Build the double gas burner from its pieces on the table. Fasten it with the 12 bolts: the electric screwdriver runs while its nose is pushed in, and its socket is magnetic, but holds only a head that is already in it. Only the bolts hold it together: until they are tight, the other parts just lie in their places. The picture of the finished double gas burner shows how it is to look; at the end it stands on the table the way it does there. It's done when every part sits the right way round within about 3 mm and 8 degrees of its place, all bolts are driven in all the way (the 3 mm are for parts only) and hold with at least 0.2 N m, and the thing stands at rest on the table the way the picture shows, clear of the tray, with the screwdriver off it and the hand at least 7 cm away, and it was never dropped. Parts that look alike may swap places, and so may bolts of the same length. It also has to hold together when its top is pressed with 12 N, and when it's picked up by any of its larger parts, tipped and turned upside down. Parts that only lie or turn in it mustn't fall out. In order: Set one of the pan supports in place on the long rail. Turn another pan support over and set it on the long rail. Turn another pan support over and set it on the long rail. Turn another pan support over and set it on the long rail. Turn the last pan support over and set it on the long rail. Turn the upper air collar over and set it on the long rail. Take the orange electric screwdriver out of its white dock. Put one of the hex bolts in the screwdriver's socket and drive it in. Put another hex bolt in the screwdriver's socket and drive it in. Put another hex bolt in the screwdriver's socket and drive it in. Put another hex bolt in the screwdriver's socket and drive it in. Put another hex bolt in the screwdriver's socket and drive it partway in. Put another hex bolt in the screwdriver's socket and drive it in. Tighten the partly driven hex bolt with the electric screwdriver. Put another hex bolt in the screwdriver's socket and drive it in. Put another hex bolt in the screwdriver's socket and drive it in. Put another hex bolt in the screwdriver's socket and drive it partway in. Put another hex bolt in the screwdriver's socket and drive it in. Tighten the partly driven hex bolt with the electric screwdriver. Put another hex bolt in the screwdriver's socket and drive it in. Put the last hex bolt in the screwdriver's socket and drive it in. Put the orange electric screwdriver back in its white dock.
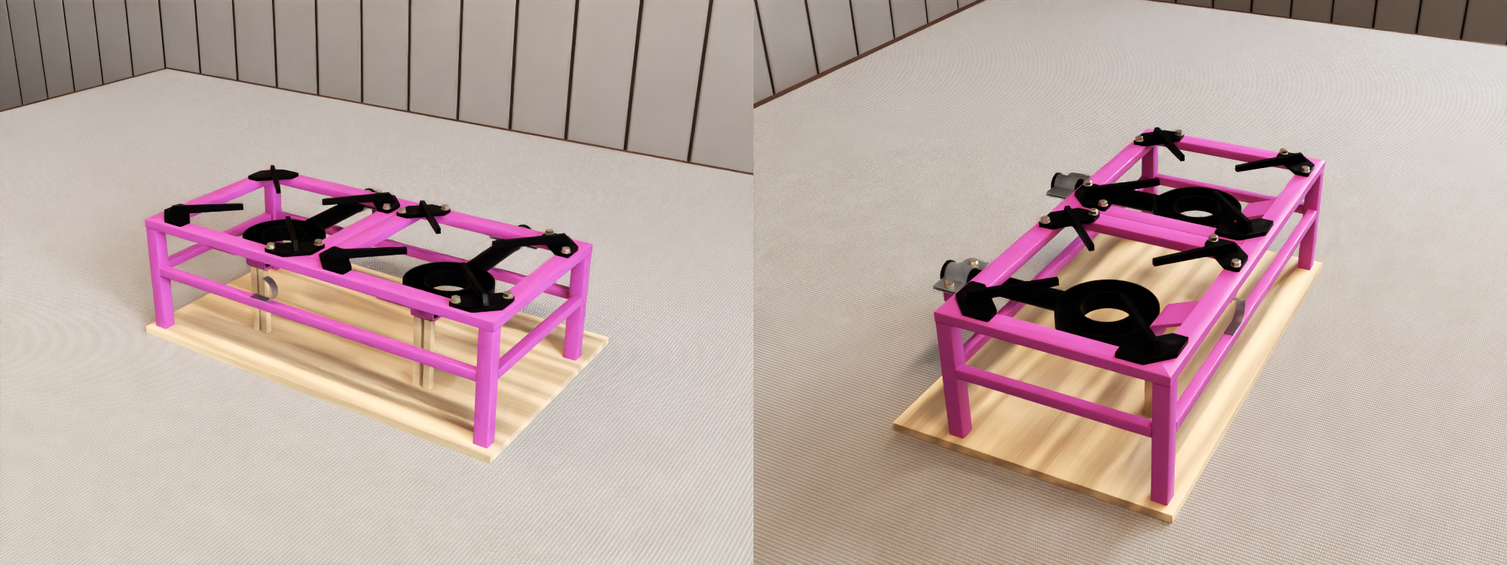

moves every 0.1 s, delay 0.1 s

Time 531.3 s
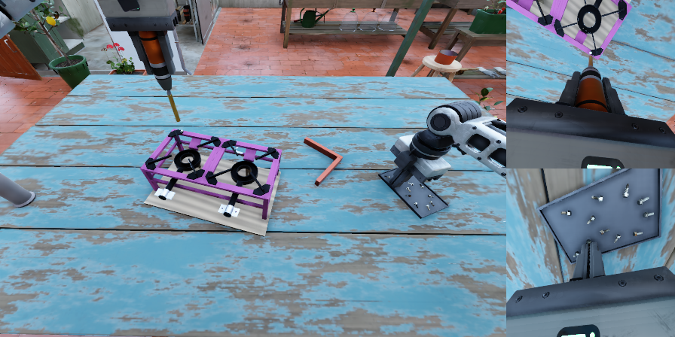C550 R599615333500600500523500403002e618556264 L451550361500600500400500497034e417518301 E500550

hold
hold
hold
hold
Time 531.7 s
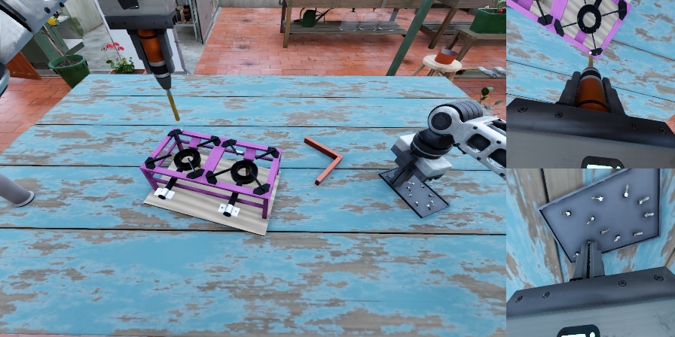C550 R599615333500600500523500403002e618557263 L451550361500600500400500497034e419523302 E500550

hold
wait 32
R500500500 L502499499
R500497499 L507498496500499500500
R498493499500502501500 L514498492500498500500e499496499
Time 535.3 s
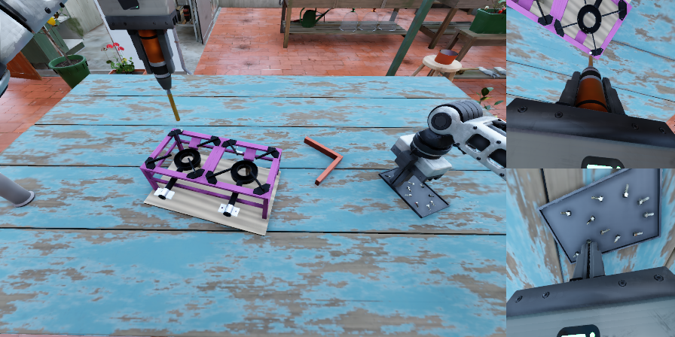C550 R599615333500600500523500403002e618557263 L451550361500600500400500497034e419523302 E500550

R494489499499507503500 L524498486500498500500e499491499
R489489498498513505500 L533497482500497500500e501487499
R482490497496520508500 L540497478500496500500e506483500
R477492496493526510500 L545497476500495500500e510480500
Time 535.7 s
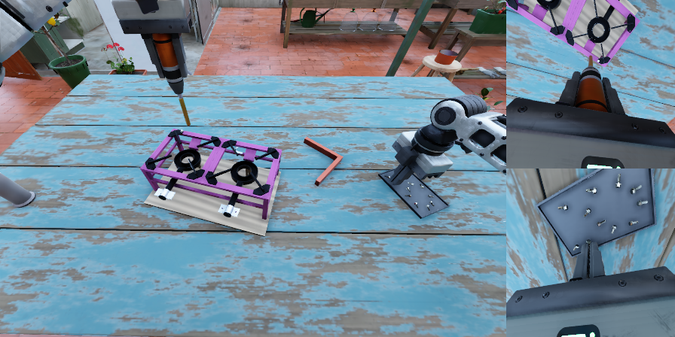C550 R596611333496600499513499401002e618557264 L461550356500600501400500493034e419520302 E500550

R474493495491530511500 L547497476500495500500e514480501
R472493495489532511500 L547496476500495499500
R471495494487532511500 L546497474500495499500e521489503
R471495495486532511500 L545497475500495500500e524485502
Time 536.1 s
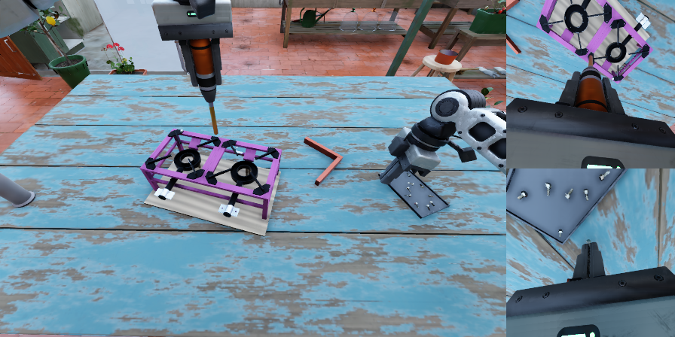C550 R586608331479597492472486405002e615559265 L481549345500600501401500486034e425513303 E500550

R472494495484531510500 L545496476500495500500
R472493495482530510500 L546497476500495500500
R471494495480530509500 L546499476500495500500e532494502
R471493495479529508500 L546498476500496499500
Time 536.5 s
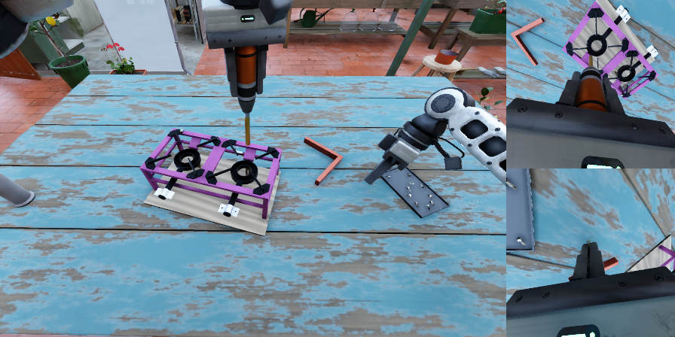C550 R573605329459590484437460433002e612563267 L500548335500600500402500478034e436508304 E500550

R471493495478528508500 L544499477500496499500
R472493495476527507500 L540500480500496500500
R472494495475526507500 L532501484500497500500
R472494495474525506500 L522502488500498499500
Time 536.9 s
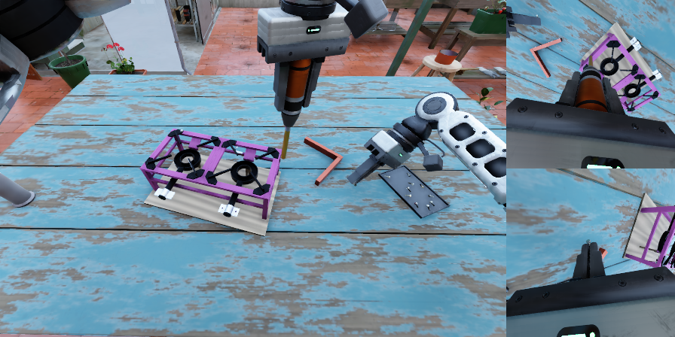C550 R561603326441578478424438480002e609567268 L519548325500600500404500472034e451507304 E500550

R472494495472523506500 L511503494
R472493495471521505500 L504503497500499500500
R472492494470520505500 L501502499
R472492494469519504500
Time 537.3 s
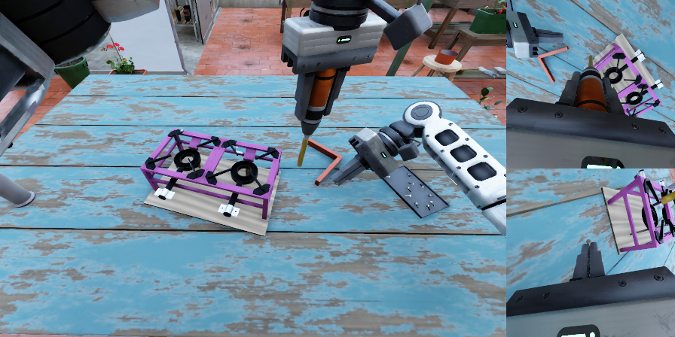C550 R549600324427562472432434533002e605571269 L525550321500600500405500470034e456507304 E500550

R473492494468518504500
R473492495467516504500
R473492496466514504500e492508502
R474493497467512503500 Le499497499
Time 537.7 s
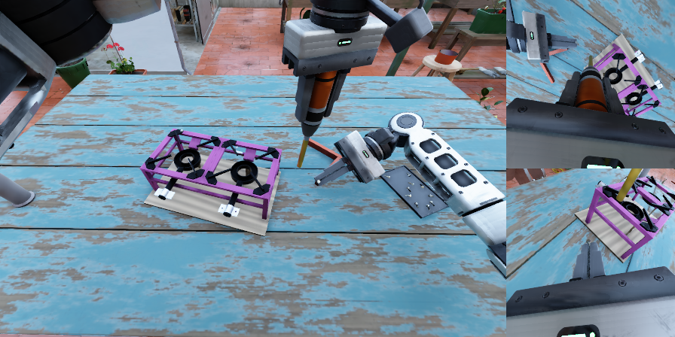C550 R537597322416543468450457575002e601575269 L525550321500600500405500470034e456508304 E500550

R477494497471509502500
R482495497477506502500
R488496498483504502500
R493497499490503501500
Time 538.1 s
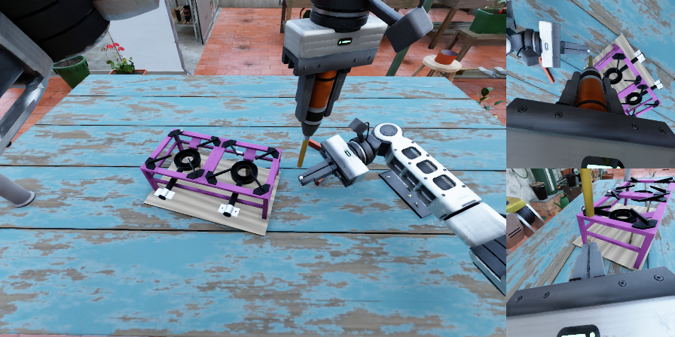C550 R527594320410526466463492592002e597578270 L525550321500600500405500470034e456507304 E500550

R497499499
R499500499499500500500
hold
hold
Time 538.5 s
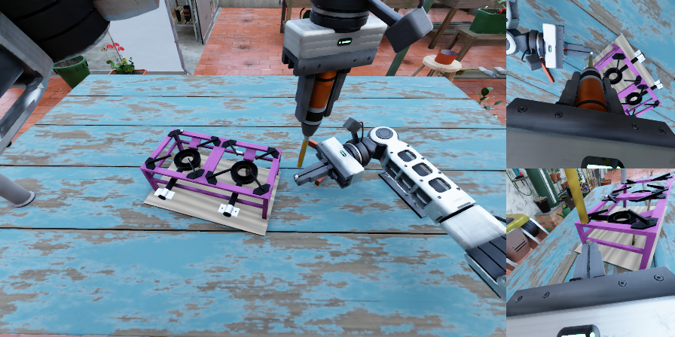C550 R525593320409521466465500594002e596579270 L525550321500600500405500470034e456507304 E500550

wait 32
L500500500
L500506499
L499513497
L499515497
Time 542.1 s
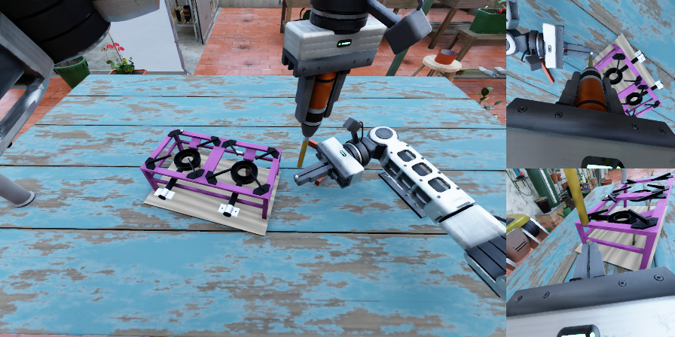C550 R525593320409521466465501594002e596579270 L525551321500600500405500470034e456508304 E500550

L499513498
L500509499
R500499500 L500506500500501500500
L500503500500503500500
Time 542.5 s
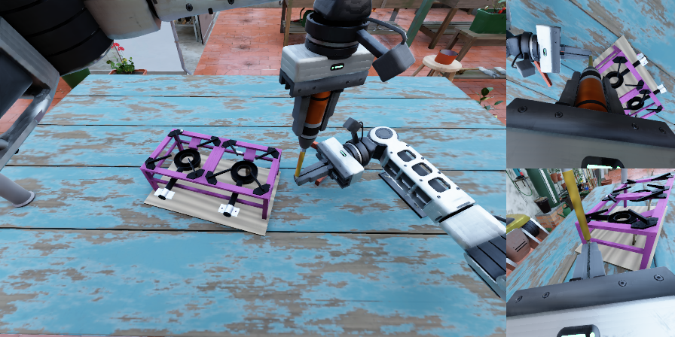C550 R525593320409521466465501594002e596579270 L525557320500600500405500470034e455511305 E500550

L500502500500506500500
L500501500500509500500
L500501500500511500500
L500501499500512500500
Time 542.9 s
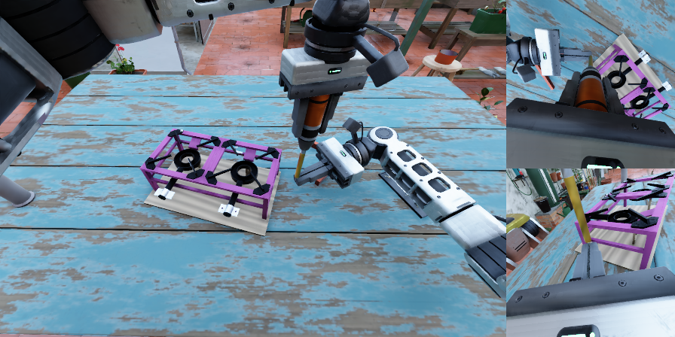C550 R525594320409522466465501594002e596579270 L525558320501600500403500478034e455511305 E500550

L500501499500513500500
L500500500500513500500
L500500500500512500500
L500500500500512500500
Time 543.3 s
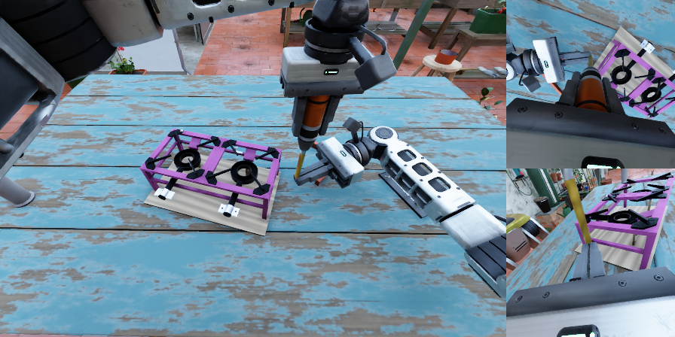C550 R525593320409522466465500594002e596579270 L525558320501600500400501496034e455512305 E500550

L500500500500511500500
L500500500500507500500
hold
hold
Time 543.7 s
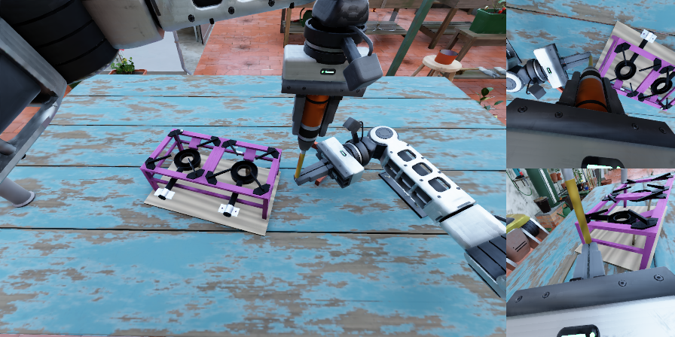C550 R525593320409522466465501594001e596579270 L525558320501600500401501511034e455513305 E500550

hold
Le506530504
hold
hold
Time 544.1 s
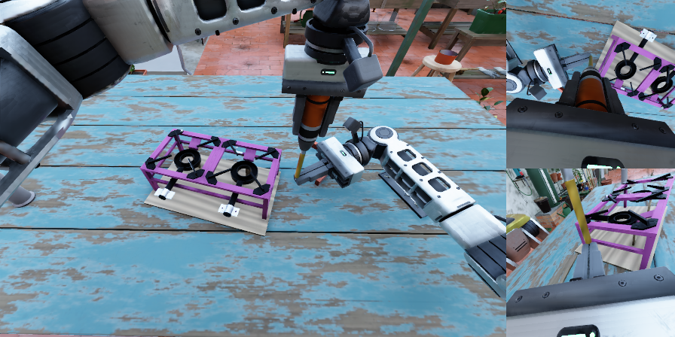C550 R525593320409522465465500594001e596579270 L525558320500600500401500511034e455518306 E500550

hold
hold
hold
hold
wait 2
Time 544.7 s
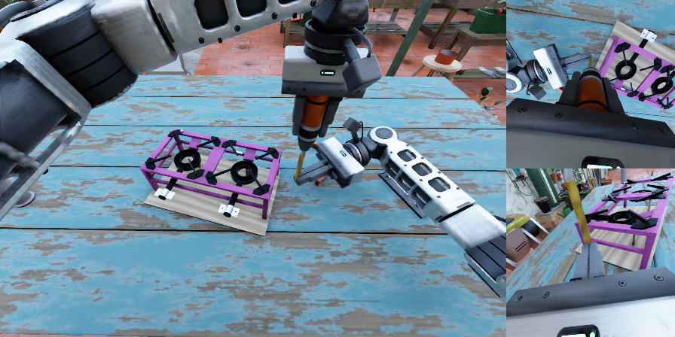C550 R525593320409522466465501594001e596579270 L525558320501600500401501511034e456521306 E500550

hold
hold
hold
hold
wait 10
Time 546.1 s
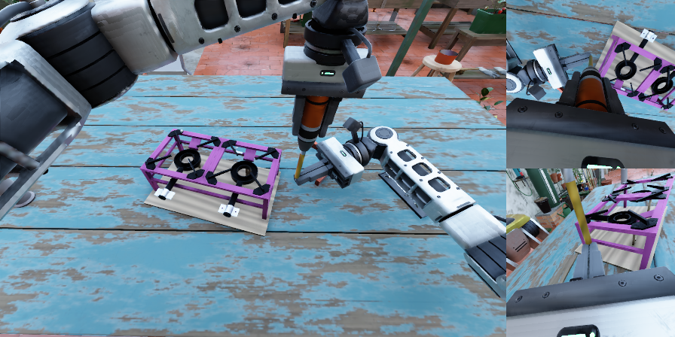C550 R525593320409521466465501594001e596579270 L525558320501600500401501511034e456521306 E500550

hold
hold
hold
hold
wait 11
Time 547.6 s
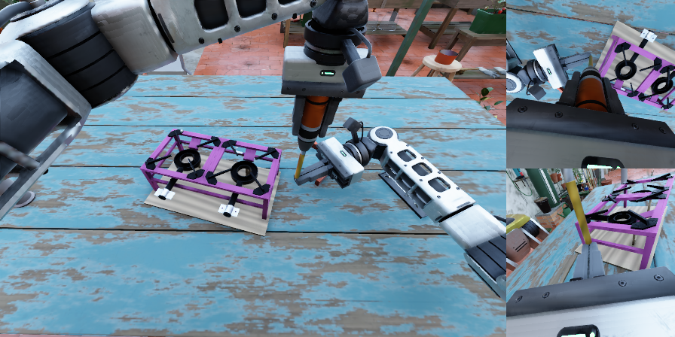C550 R525593320409521466465501594001e596579270 L525558320501600500401501511034e456521306 E500550

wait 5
R500501500500500500514
R500501500500500500512
hold
hold
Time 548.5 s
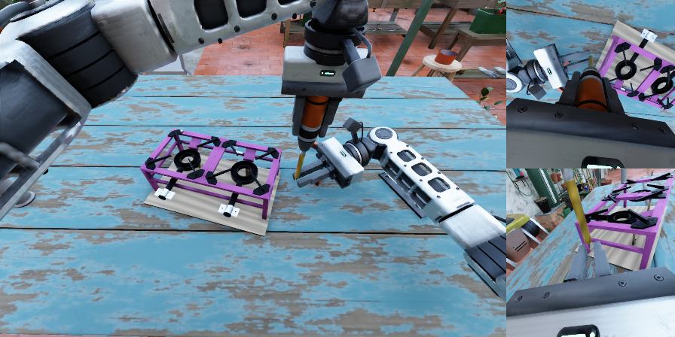C550 R525594320409521466465501594013e596579270 L525558320501600500401501511034e456521306 E500550

R501499500 L499498500
R504498501 L499495500
R508498503502500500496 L497490501e497488499
R515500505505499499500 L491484503e492480498
R521501506510498497500 L484480507e485476497
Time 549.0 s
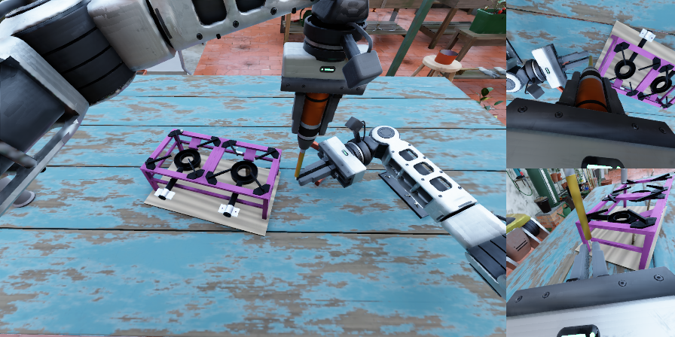C550 R527593321409522466465500594008e597578270 L524557320501600500401501511034e455519306 E500550

R526503507516496495500 L475480511e478476497
R531504507523494494500 L466482514
R535507506528491492500 L459490517e466493499
R537508506530488491500 L455497518
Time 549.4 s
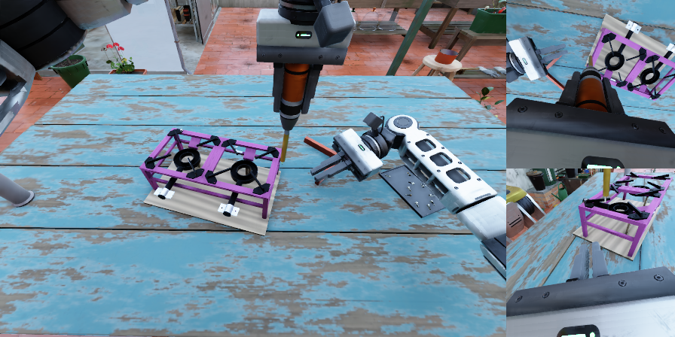C550 R538594324412535467459481589008e601574271 L514548325501600500401501511034e446509305 E500550

R538508505530485491500 L453499519
R538508505530484490500 L452499519
R538507505529482490500 L453499520
R539507505528480489500 L453500521e470502492
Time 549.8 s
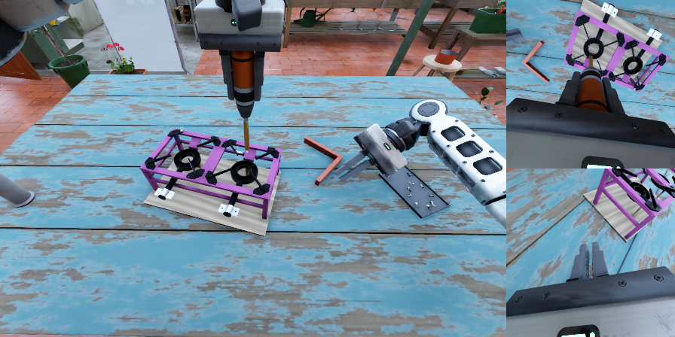C550 R554597326425560472439453563008e606568270 L494548333501600500401501511034e430511304 E500550

R539508506526479489500 L453501521
R539508507525478488500 L453501520
R539508507523476487500 L452501520
R540507507521474487500 L452501521
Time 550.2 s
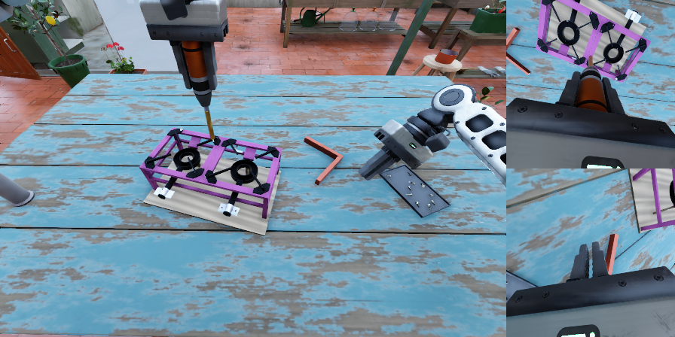C550 R569598327444580479417448521008e610560267 L473546340501600500401501511034e416510299 E500550

R540505506519473486500 L453501521e482500491
R540505506518473486500 L455502519
R539505506516472485500 L460502517
R538506506514472484500 L468504514
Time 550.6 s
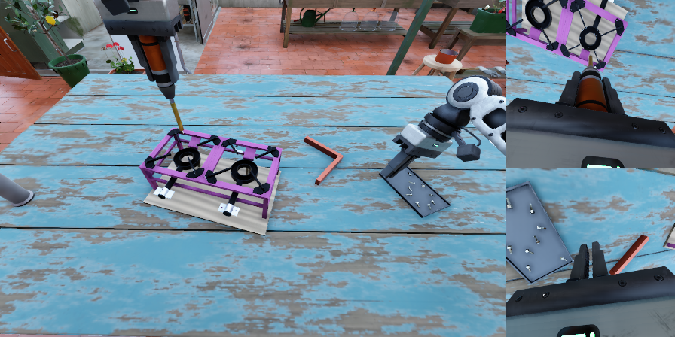C550 R587600330469594488410466473008e614556266 L453547349501600500401501511034e408511295 E500550

R535507506511473485500 L480506509
R532507506509476487500 L489506505
R525507505506482489500 L496505503
R517508503504488492500 L499503501
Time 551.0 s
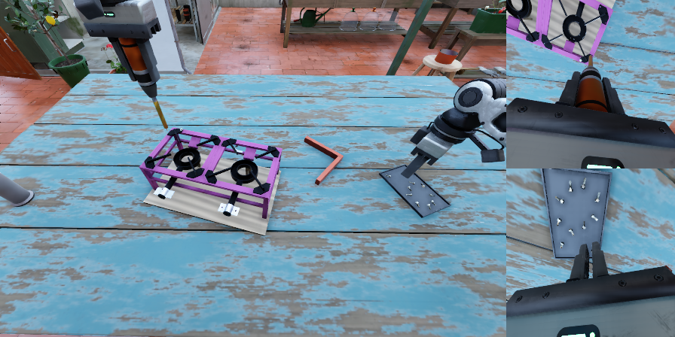C550 R602603333493600497424492436008e617552263 L443549354501600500401501511034e406513294 E500550

R508507502502493496500
R503506501501497498500
R501503500
hold
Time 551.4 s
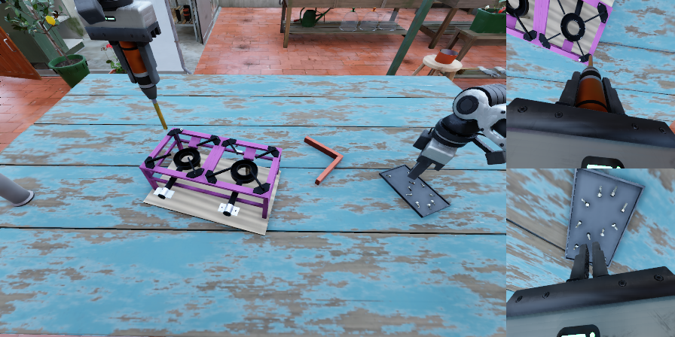C550 R606606334501600500432500427008e617552262 L442550354501600501401500511034e405513294 E500550

hold
hold
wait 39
L501501500
L501504500
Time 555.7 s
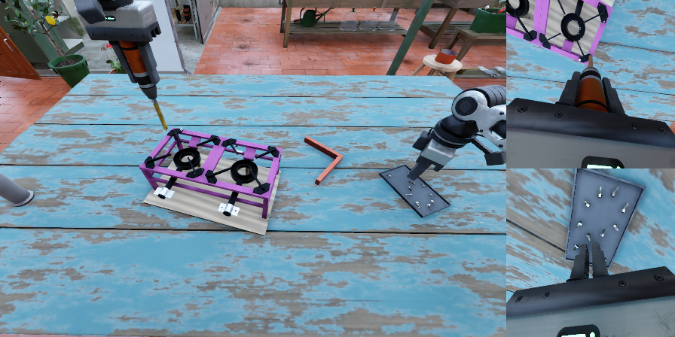C550 R607606334501600500432501427008e617552262 L442550354501600501401501511034e405513294 E500550

L501505500
L500505500
L500503500
L500501500
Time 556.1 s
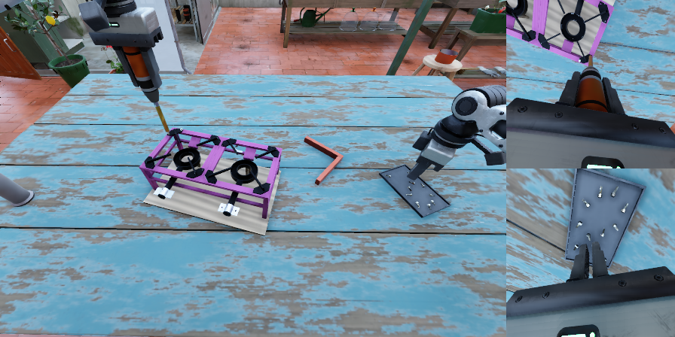C550 R607606334501600500432501427008e617552262 L443553354501600501401500511034e405514294 E500550

hold
hold
Le501507502
hold
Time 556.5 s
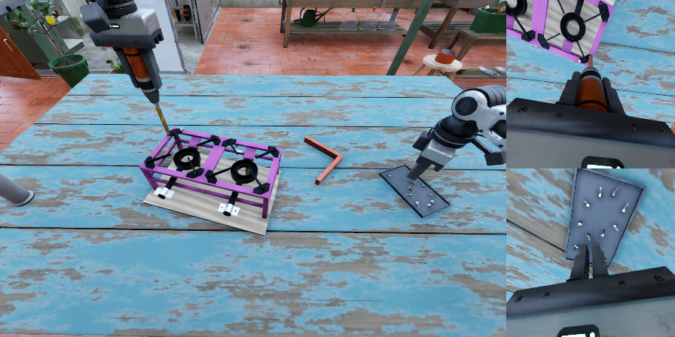C550 R607606334501600500432501427008e617552262 L443553354501600501401500511034e405515294 E500550

hold
hold
hold
hold
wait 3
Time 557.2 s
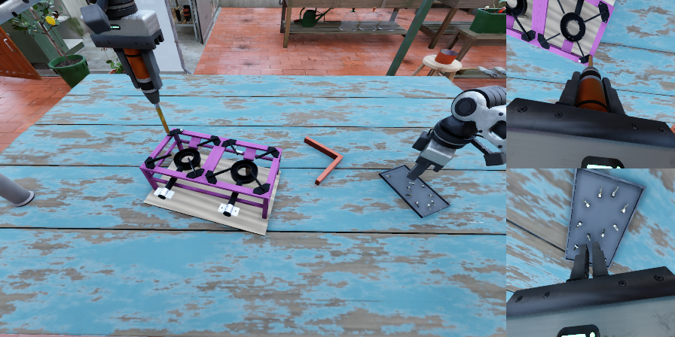C550 R608608335501600500432500427008e619555264 L444556356501600501401500511034e407519296 E500550

hold
hold
hold
hold
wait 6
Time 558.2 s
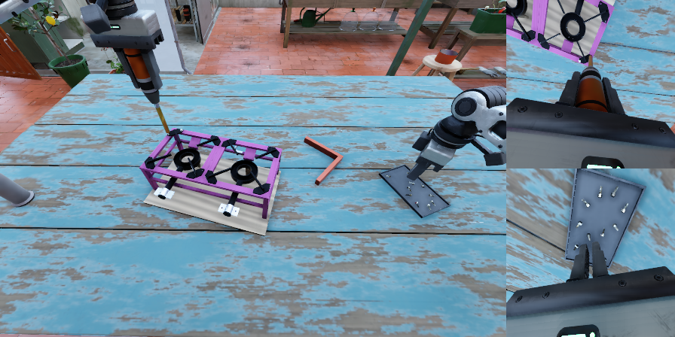C550 R608608335501600500432501427008e619555264 L444556356501600501401500511034e407519296 E500550

hold
hold
hold
hold
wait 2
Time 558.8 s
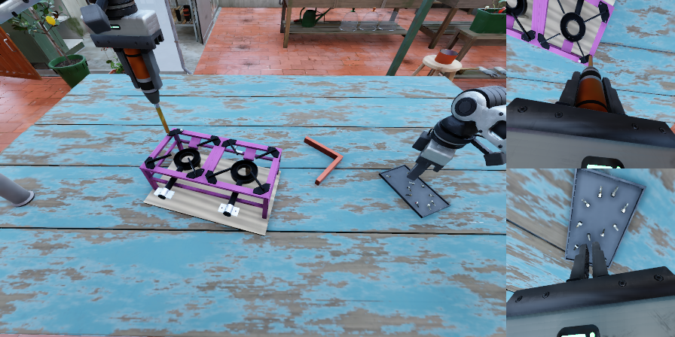C550 R608608335501600500432501427008e619555264 L444556356501600501401500511034e407519296 E500550

hold
hold
hold
hold
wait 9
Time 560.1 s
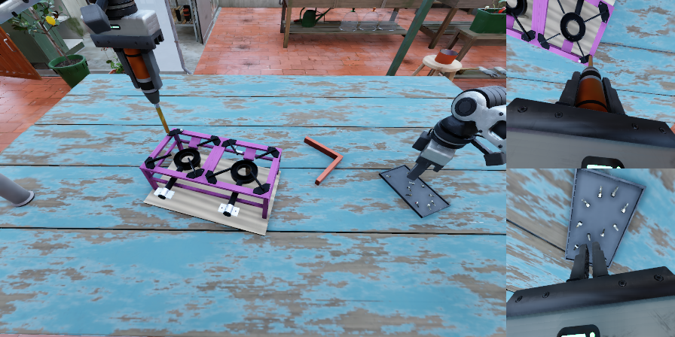C550 R608608335501600500432501427008e619555264 L444556356501600501401500511034e407519296 E500550

hold
hold
L500500500
L500501500
L500502500
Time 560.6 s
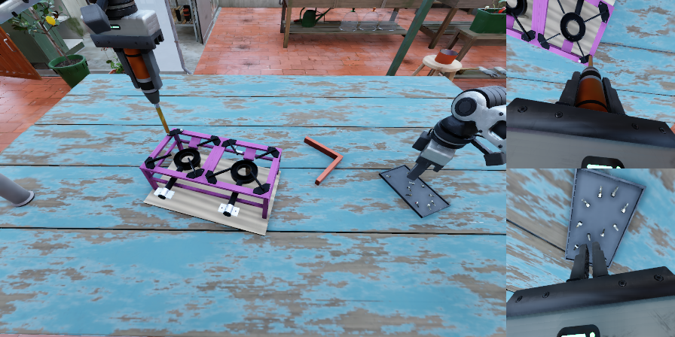C550 R608608335501600500432501427008e619555264 L444556356501600501401500511034e407519296 E500550

L500502500
hold
hold
hold
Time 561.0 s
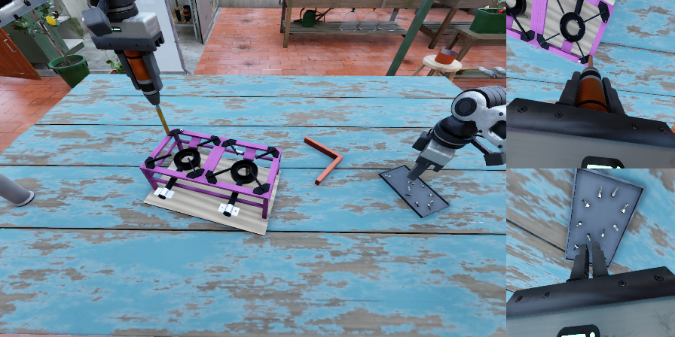C550 R608608335501600500432501427008e619555264 L444556356500600501401500511034e407520296 E500550

hold
Le501509502
hold
hold
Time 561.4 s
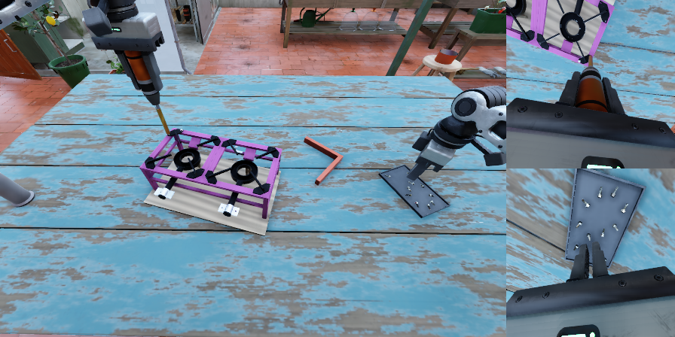C550 R608608335501600500432500427008e619554264 L444557356500600500401500511034e407521297 E500550

hold
hold
hold
hold
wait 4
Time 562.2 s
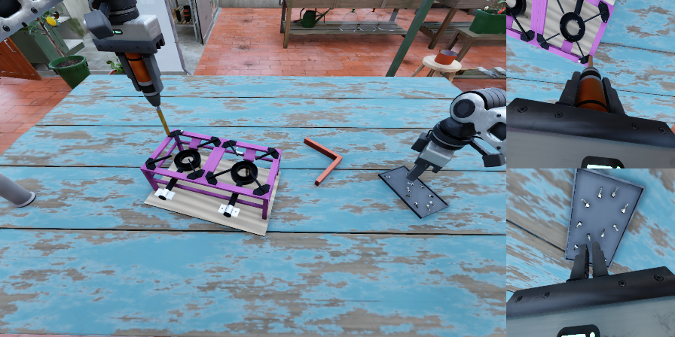C550 R608609335501600500432501427008e618555264 L444557356500600501401500511034e407523297 E500550

hold
hold
hold
hold
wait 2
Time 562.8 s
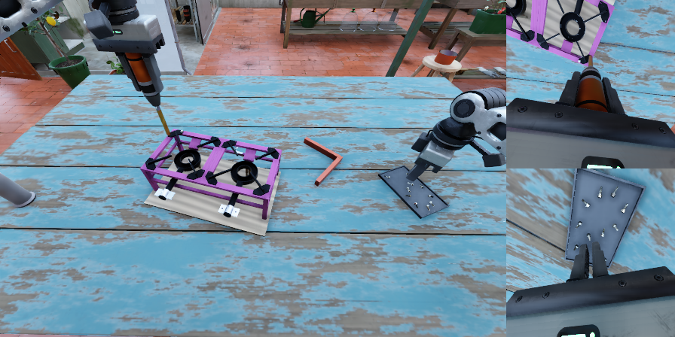C550 R608609335501600500432501427008e619555264 L444557356500600501401500511034e407523297 E500550

hold
hold
hold
hold
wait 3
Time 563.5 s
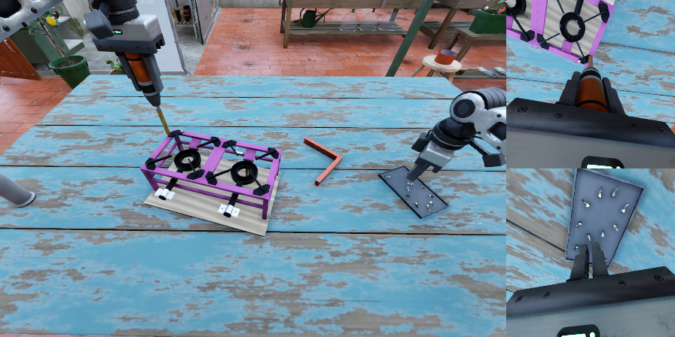C550 R608609335501600500432501427008e619555264 L444557356500600501401500511034e407523297 E500550

hold
hold
hold
hold
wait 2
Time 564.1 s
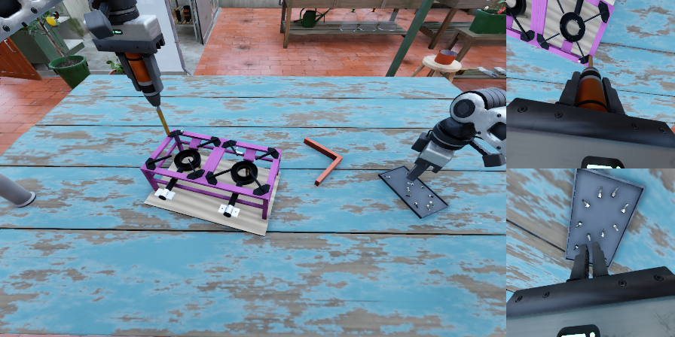C550 R608609335501600500432501427008e618555264 L444557356500600501401500511034e407523297 E500550

hold
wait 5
L500501500
L500503500
L500505500
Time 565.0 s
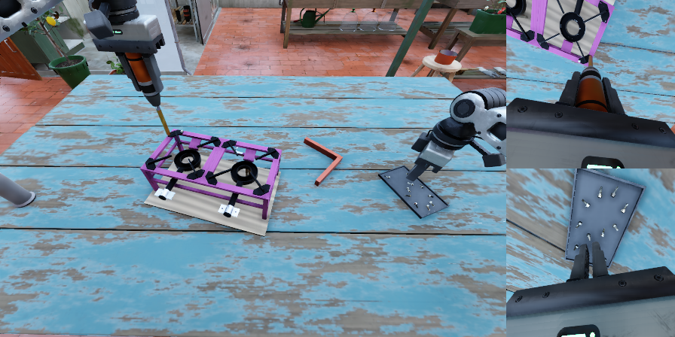C550 R608609335501600500432501427008e618555264 L444557356500600501401500511034e407523297 E500550

L500506500
hold
hold
hold
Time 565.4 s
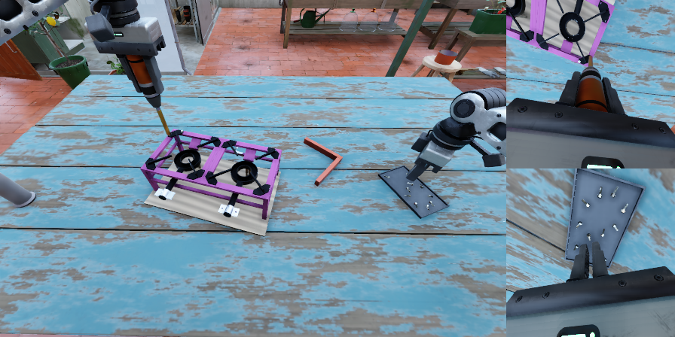C550 R608609335501600500432501427008e618555264 L444558356500600501401500511034e407523297 E500550

hold
L500504500
hold
hold
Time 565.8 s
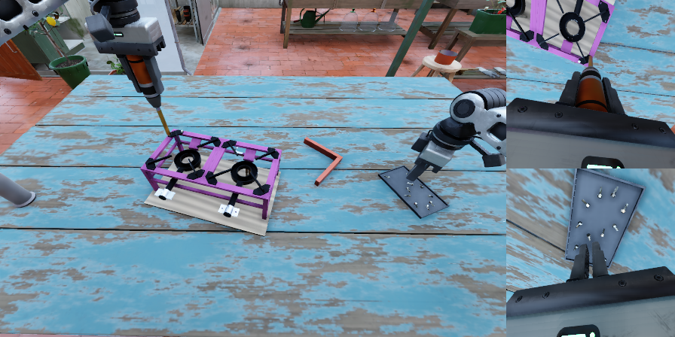C550 R608609335501600500432501427008e618555264 L444558356500600501401500511034e407523297 E500550

L500504501
hold
hold
L499504500
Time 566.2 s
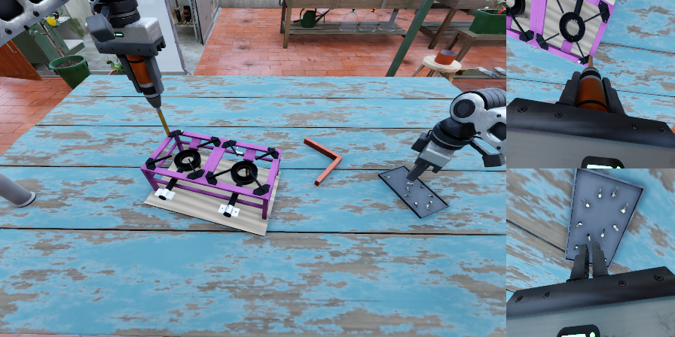C550 R608609335501600500432501427008e618555264 L444558356500600501401500511034e407523297 E500550

hold
L499505500
hold
hold
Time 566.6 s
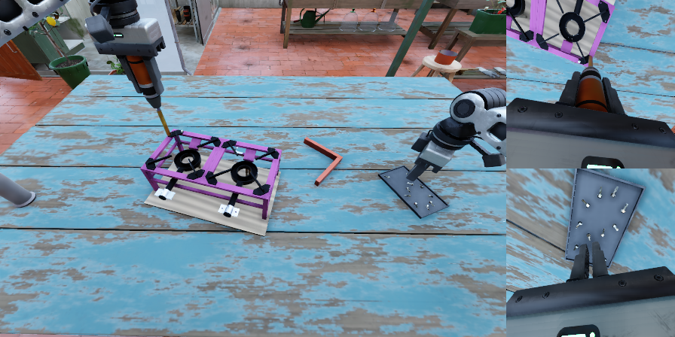C550 R608609335501600500432501427008e618555264 L444559356501600501401501511034e406523297 E500550

hold
hold
hold
L500505501
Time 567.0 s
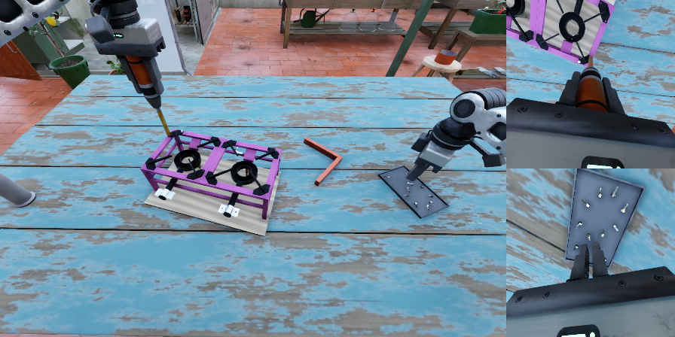C550 R608609335501600500432501427008e618555264 L444559356501600501401501511034e406523297 E500550

hold
hold
hold
hold
